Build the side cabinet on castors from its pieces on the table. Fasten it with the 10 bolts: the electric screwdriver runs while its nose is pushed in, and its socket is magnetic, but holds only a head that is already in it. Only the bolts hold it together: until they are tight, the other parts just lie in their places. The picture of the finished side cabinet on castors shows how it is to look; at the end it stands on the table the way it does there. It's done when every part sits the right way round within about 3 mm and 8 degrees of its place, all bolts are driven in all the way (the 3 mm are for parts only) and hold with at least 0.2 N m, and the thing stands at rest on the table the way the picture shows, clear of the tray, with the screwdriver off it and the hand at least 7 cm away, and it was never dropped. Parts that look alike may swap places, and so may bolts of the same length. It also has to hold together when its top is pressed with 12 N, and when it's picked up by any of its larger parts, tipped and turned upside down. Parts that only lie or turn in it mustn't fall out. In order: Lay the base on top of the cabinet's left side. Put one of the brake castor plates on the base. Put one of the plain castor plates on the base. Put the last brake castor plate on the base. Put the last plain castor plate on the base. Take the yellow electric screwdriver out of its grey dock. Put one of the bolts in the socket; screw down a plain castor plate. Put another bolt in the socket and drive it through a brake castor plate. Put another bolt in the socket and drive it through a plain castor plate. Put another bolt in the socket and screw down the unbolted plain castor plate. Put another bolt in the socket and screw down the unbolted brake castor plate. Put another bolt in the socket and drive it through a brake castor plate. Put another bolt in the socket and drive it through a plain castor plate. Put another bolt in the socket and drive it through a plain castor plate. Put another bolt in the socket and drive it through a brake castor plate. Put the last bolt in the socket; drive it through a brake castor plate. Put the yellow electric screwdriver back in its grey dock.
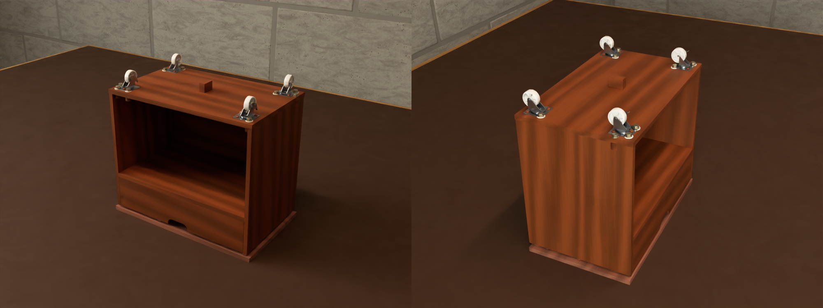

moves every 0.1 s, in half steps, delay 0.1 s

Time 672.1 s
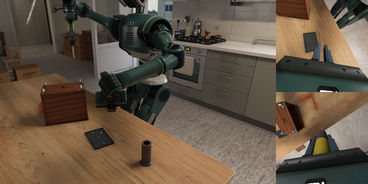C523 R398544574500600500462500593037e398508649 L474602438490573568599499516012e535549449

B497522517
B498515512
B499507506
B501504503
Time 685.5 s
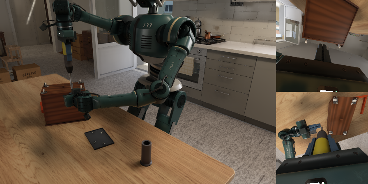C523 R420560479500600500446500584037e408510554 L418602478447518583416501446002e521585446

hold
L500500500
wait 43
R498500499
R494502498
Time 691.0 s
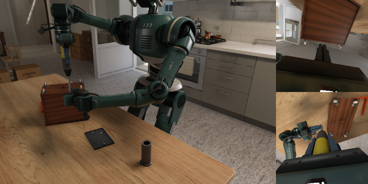C523 R418563479500600500446501584037e407512553 L417602479447518583416501446002e520586448

R502510501
hold
R500508500
R499510502
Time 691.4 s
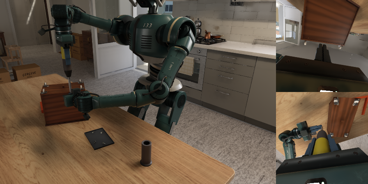C523 R418564478501600499446501584037e407513553 L417603479447518583416500446002e520586448

R499512502
hold
R500496500500500500500 L500498500500500500500
hold
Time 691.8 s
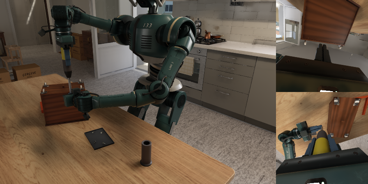C523 R418565479501600499446501584037e407513553 L417603479447518583416500446002e520586448

hold
R502502501500500500500
hold
hold
hold
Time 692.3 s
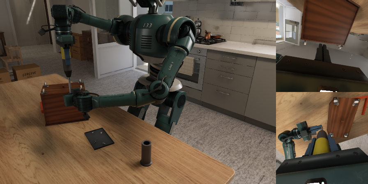C523 R418564479500600500446501584037e407513553 L417603479447519583416500446002e520586447

hold
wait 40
R499500502 L500500500500500500514
L500500500500500500510
hold
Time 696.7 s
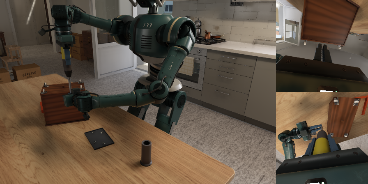C523 R418564479501600500446501584037e407513553 L417603479447519582416500446010e520586447

L502498501
R503490499 L506498494
R503478499 L512496483501500496500
R501460511 L517500474501496484500
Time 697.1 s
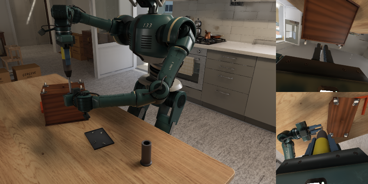C523 R418564479501600500446501584037e407513553 L418602478447519583416501446012e520586447

R497446528 L522506473500490462500
R495448553 L527518475501484441500
R495464578 L532530481500480430500
R494478593 L534542488499474426500
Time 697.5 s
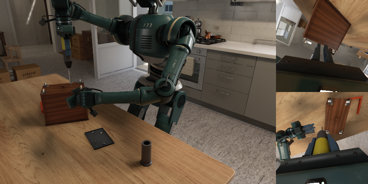C523 R417554487500600499446501584037e406509559 L423605472449536578426528439012e525582441

R495484597 L532546494499466426500
R495490597502500501500 L530546497498462430500
R497498596 L530546499495458433500
R499508592 L530546499492454434500
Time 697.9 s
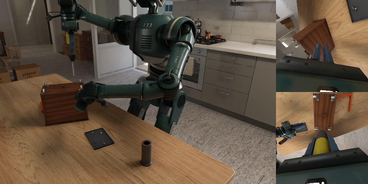C523 R416552508500600499446500584037e403510579 L430615471458563565468557424012e528574434

R497518583 L530544499492450436500
R497524558 L530544499490446442497
R499526527 L527546501487442445506
R502524507e501504511 L527544501485440449500
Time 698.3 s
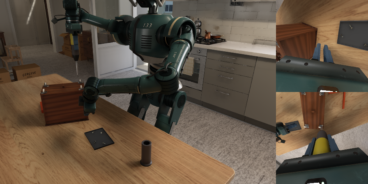C523 R416556524500600499446500584037e402514596 L437625471471585545526552418008e527567431

R502520501 L526542498482438452500
R500510500 L525542496478434457500
R500504500 L521544494477432461500
L520544496475434466500
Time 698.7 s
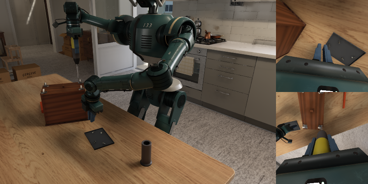C523 R416560524500600500446500584037e402516597 L443635470487597520575523438008e520564433

L516542497473438472500
L511534497479452480500
L506526500487472489500
L503516499495488496500
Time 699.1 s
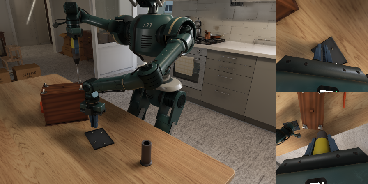C523 R416561524500600500446500584037e402516597 L446643469501600501596500471008e512566438

hold
L500502500500500500500
hold
hold
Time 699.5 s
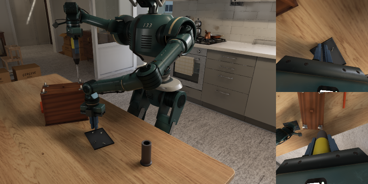C523 R416561524500600500446500584037e402516597 L446645469502600499597498474008e510567440

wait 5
R498500499
R496502499
R496504499
R498506499
R500506500
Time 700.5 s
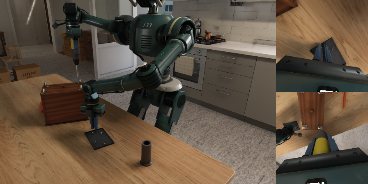C523 R415562524500600500446500584037e402516597 L446645469502600499597498474008e510567440

R502506501
R502504501
hold
hold
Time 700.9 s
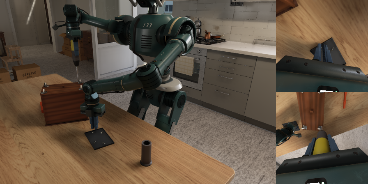C523 R415563524500600500446500584037e402517597 L446645469502600499597498474008e510567440

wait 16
R500498500
R501500498
R501502498
R501502498
R500504500
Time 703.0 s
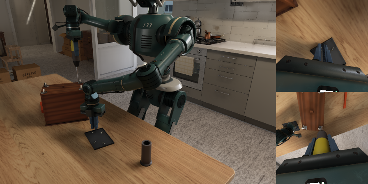C523 R415564523500600500446500584037e402517597 L446645469502600499597498474008e510567440

R498504499
R497504501
R500502500
R500502500
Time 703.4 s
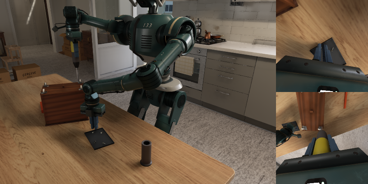C523 R415565523500600500446500584037e402518597 L446645469502600499597498474008e510567440

R499502497
R498504499
R500498500
hold
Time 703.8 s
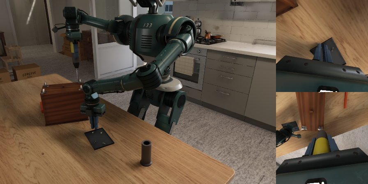C523 R415566523500600500446500584037e402518597 L446644469501600499597498474008e510567440

hold
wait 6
R500500500
R499500502
R497500501
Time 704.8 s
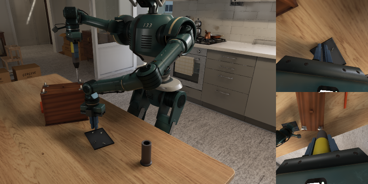C523 R415566523500600500446500584037e402518597 L446644469502600499597498474008e510567440

R498500499
R499500497
hold
R499500502
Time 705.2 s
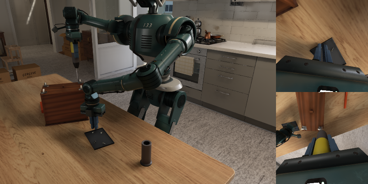C523 R415566523500600500446500584037e402518597 L446645469502600499597498474008e510567440

hold
hold
hold
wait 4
R501498503
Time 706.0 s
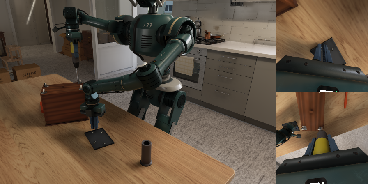C523 R415566523500600500446501584037e402518597 L446645469502600499597498474008e510567440

R499498504
R497500501
R497500497
R501500496
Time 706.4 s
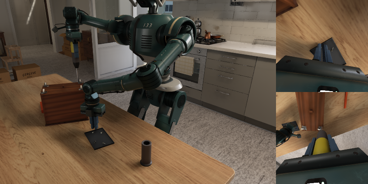C523 R415566524501600500446501584037e402518598 L446644469502600499597498474008e510567440

R503498497
R502498501
R499498502
hold
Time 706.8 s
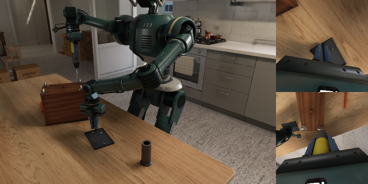C523 R415566523500600500446500584037e402518597 L446645469502600499597498474008e510567440

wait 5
R499502502
R499506502
R499508502
R500508500
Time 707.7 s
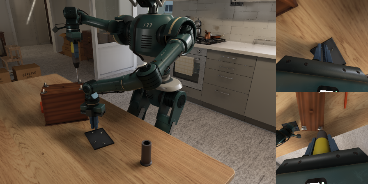C523 R415566524500600499446501584037e402518598 L446644469501600499597498474008e510567440

R500506500502502501500
R500506500
hold
R499508502
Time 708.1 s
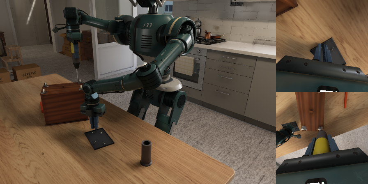C523 R415566523500600500447500585037e402518597 L446645469501600499597498474008e510567440

hold
hold
R499506502500502500500
hold
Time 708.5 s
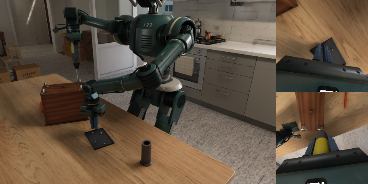C523 R415567524500600500447500585037e402519597 L446644469501600499597498474008e510567440

hold
hold
hold
hold
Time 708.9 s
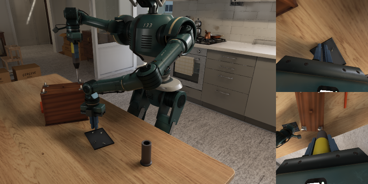C523 R415567524500600499447501585037e402519598 L446644469501600499597498474008e510567440

R500508500
R500508500503502499500
hold
hold
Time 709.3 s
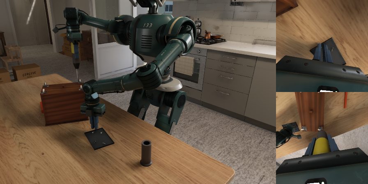C523 R415567524500600499448500585037e402519597 L446644469501600499597498474008e510567440

hold
hold
hold
R499508502500502500500
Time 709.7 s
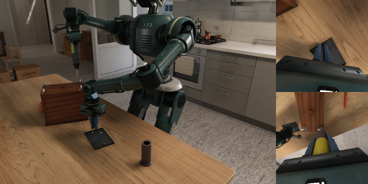C523 R415567523500600500448500585037e402519597 L446644469501600499597498474008e510567440

hold
hold
hold
hold
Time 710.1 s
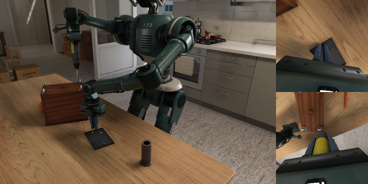C523 R415567524500600499449501586037e402519598 L446644469501600499597498474008e510567440

hold
hold
R499506502502502501500
hold
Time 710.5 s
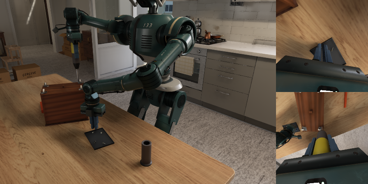C523 R415567524500600499449501586037e402519598 L446644469501600499597498474008e510567440

hold
hold
R500508500
hold
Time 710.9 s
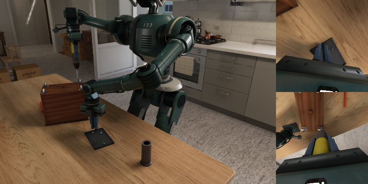C523 R415567524500600499449501586037e402519598 L446644469501600499597498474008e510567440

R497508501503502499500
hold
hold
hold
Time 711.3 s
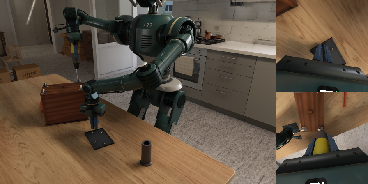C523 R415567523500600500450501587037e402519597 L446644469501600499597498474008e510567440

hold
hold
hold
R499506502500502500500
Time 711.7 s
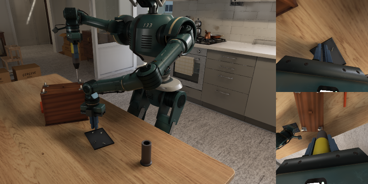C523 R415567523500600500450501587037e402519597 L446644469501600499597498474008e510567440

hold
R500508500
R500508500502500501500
hold
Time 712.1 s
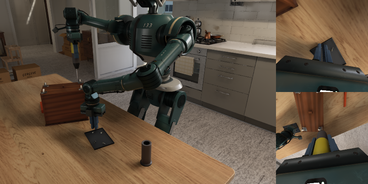C523 R415567524500600499451501587037e402519598 L446644469501600499597498474008e510567440

hold
hold
R499508502502502501500
hold
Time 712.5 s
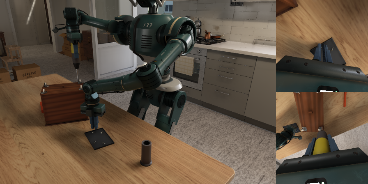C523 R415567523500600499451501587037e402519597 L446644469501600499597498474008e510567440

hold
hold
hold
hold
